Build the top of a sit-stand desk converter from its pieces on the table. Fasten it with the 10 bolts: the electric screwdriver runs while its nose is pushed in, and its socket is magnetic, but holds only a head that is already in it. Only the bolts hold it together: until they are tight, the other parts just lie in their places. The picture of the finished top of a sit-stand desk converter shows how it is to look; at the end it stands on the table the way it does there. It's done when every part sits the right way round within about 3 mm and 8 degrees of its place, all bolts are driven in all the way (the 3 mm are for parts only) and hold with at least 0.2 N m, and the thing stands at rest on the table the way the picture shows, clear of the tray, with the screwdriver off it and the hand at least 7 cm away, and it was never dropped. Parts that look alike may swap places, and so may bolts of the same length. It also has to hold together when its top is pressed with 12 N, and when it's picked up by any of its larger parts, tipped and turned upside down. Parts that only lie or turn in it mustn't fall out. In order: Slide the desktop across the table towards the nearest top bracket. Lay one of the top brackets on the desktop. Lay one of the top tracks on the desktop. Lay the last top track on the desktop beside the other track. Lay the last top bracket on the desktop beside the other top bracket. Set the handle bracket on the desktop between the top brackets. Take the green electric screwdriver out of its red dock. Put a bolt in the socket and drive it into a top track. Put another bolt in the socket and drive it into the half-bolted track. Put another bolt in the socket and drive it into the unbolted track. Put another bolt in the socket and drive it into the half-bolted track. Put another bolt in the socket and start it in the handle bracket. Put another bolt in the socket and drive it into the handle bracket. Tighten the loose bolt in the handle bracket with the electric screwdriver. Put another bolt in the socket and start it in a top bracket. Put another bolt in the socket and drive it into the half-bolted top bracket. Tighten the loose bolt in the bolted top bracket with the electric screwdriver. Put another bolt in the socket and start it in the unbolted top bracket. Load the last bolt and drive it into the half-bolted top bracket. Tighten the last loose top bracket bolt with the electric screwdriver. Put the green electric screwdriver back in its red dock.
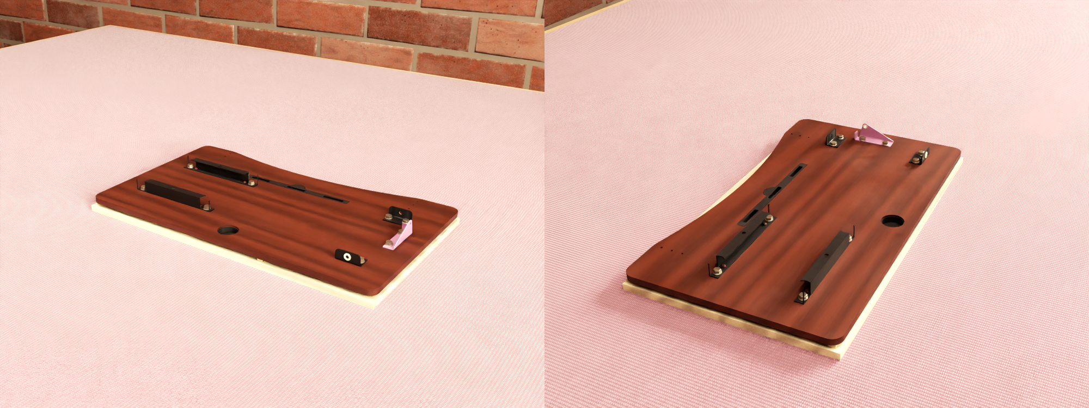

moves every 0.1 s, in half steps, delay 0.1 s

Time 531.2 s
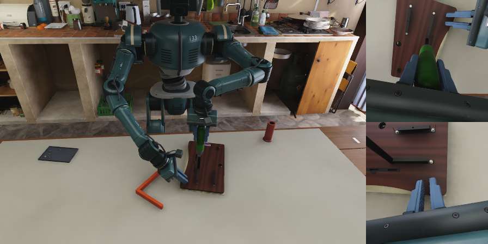C534 R506691428565576505509500400012e431617480 L520652446500600499401500513033e581596490

L500480500
L500468500
L499458504
R500504500 L501450508
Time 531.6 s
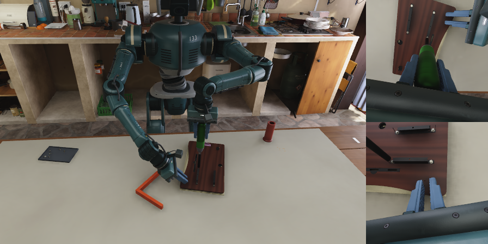C534 R506691428565576506509500400012e431617480 L520646447500600500401501513033e581593490

R500490500 L502456511
R500470500 L500470510
R497452500 L499486509
R492448501502504501500
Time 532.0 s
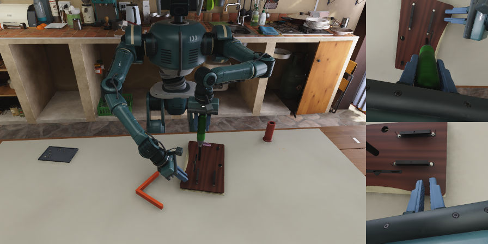C534 R506685428564576505509500400012e428613479 L521640449500600500401500513033e583590491

R469458509514518505500 L500498500
R442472519527536510500
R420488529536548511500
R414498534538552513500
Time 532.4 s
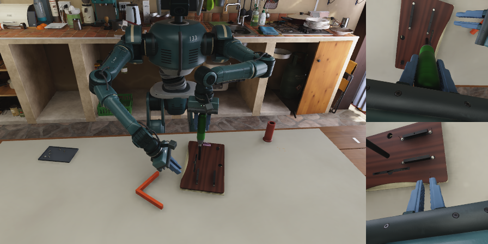C534 R498679431562579504490513401012e419606479 L521640449500600500401500513033e583590491

R411506534538554513500
R412510530536556511500e443460521
R408510528535556513500
R407506526535556513500
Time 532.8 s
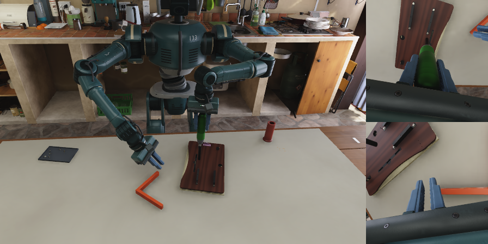C534 R478680438556583502451535420012e404598483 L521640449500600500401500513033e583590491

R406506528535558513500
R409504530533558512500
R411504532532558511500e442490542
R411506532531560512500e440500548
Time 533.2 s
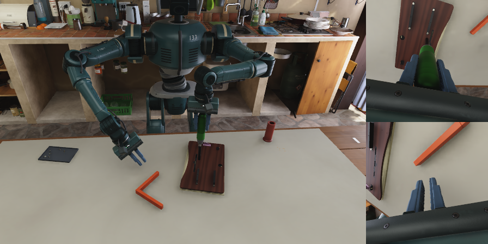C534 R459681444549587501421545459012e393591490 L521640449500600500401500513033e583590491

R411506532531562512500e444504553
R414500527527562510500e447504556 Le500490500
R412502530527562510500
R410500529525562510500e456502557
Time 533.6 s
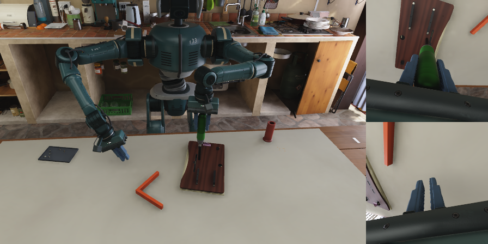C534 R437682451542591498410542514012e378591504 L520640449500600500401500513033e583590491

R409504530525562510500 Le500500500
R411504532525562510500e465500556
R410502529523564509500
R411504532521564508500
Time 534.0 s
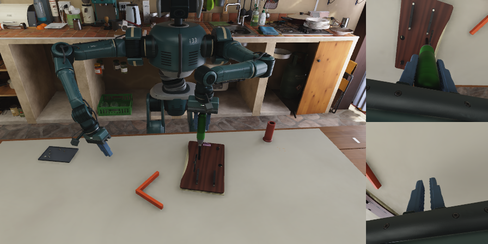C534 R420683457535594497422531555012e372590513 L521640449500600500401500513033e583590491

R410498529519564508500
R411500532519564508500e477500555
R412500530517566507500
R412500530516566509500e485498551
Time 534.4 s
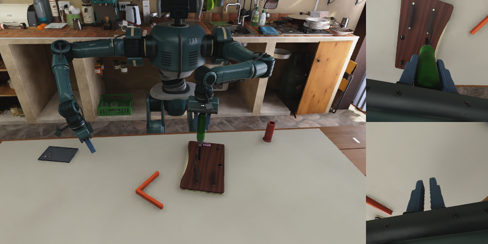C534 R401682464528596495456517588012e366592527 L521640449500600500401500513033e583590491

R412502530516566509500
R413502528513566507500e490500545
R409504530513566507500
R406502531510566507500
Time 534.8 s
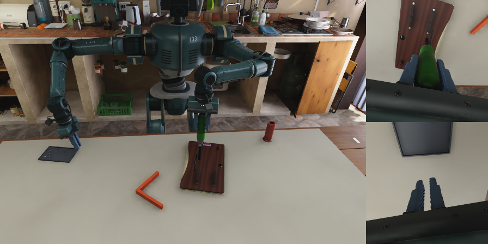C534 R382683470521598493503506600012e363592538 L521640449500600500401500513033e583589491

R408502532510566507500e495500538
R414506529508564506497 Le500506500
R429520523505552504500
R449532515503538502500e500496493
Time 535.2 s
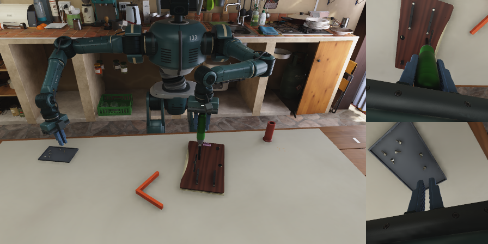C534 R362685478513599492552500585007e362593547 L521640449500600500401500513033e583590491

R474532506503520502500
R492530501
R500518500
hold
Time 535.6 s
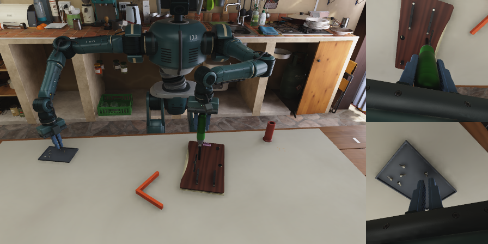C534 R358691478511599492560500580007e363592543 L521640449500600500401500513033e583589491

hold
hold
R500500500
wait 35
R500502500
R502506501498494499500
R503508502498490499500
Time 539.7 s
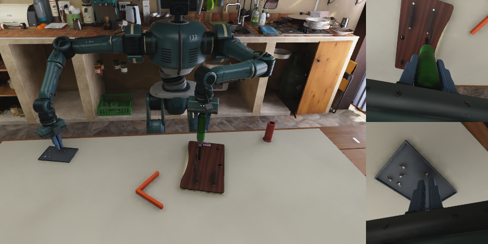C534 R358691478512599492558500581007e363592542 L521640449500600500401500513033e583589491

R502510501499488502500
R502510501500488500500
R503510500500488500500
R503510500500490500500
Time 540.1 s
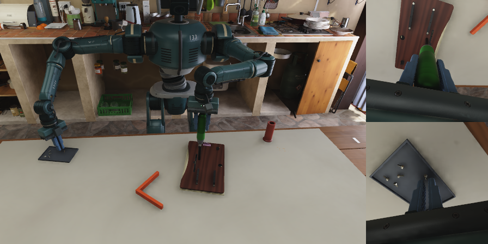C534 R359694478512599492551500586007e363592540 L521640449500600500401500513033e583589491

R500508500500494500500
R500508500500496500500
R501508498
R501508498
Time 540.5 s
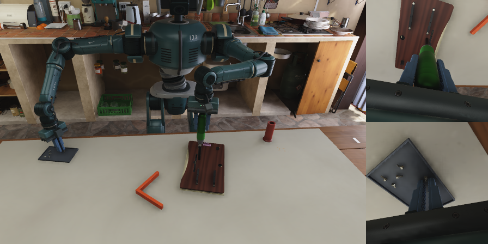C534 R359695478512599493548500588007e363592538 L521640449500600500401500513033e583589491

R500500500
hold
hold
hold
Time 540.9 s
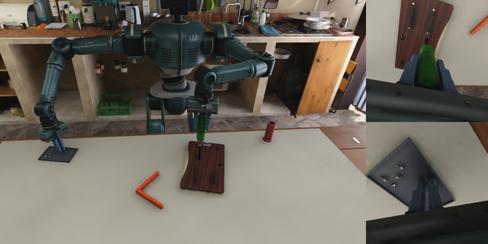C534 R359695478512599493548500588007e363592538 L521640449500600500401500513033e583589491

hold
hold
R500500500500500500493
hold
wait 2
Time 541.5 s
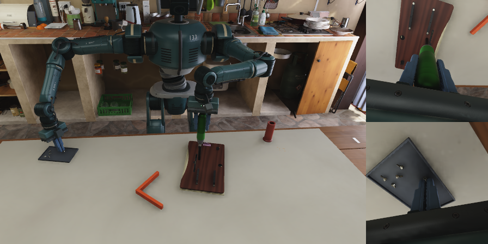C534 R359695478512599493548500588002e363592538 L521640449500600500401500513033e583589491

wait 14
R500492500 L492494504
R501474498 L477488508
R507458497498494499500 L452480515
R518454498498480496500 L429470523
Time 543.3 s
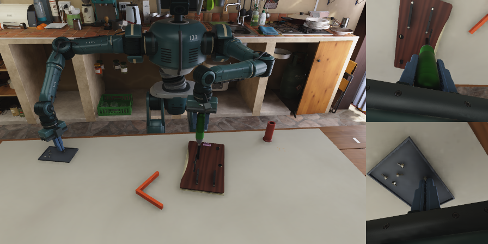C534 R359691478512599493547501588002e363591542 L517639450500600500401500513033e579589489

R535464496496464492500 L414464527
R552482493494448488500 L409464530
R560494492491440486500 L411466532
R562500493489438485500 L412466533
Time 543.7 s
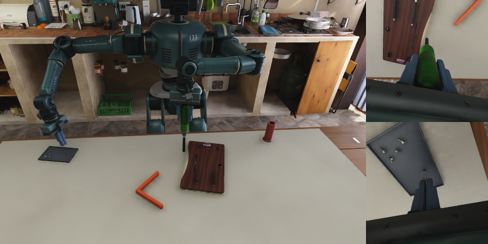C534 R368685477521598494519502598002e363591543 L499632456501600500401501513033e565585486

R563502491486438485500 L412464533
R566502491485438484500 L412464530
R567500489482438484500 L424480524
R566498491480438483500 L448514514
